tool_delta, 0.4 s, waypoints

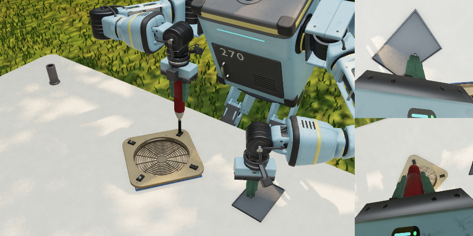R -8 644 968, 0 100 1, 81 1 -58, 36. L 200 822 709, 0 100 0, -100 0 7, 2. Base. Camera 837, -1 61 80, 100 2 0

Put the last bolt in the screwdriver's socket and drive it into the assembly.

R500500499500500500490 L500500500500500501498 B500500500
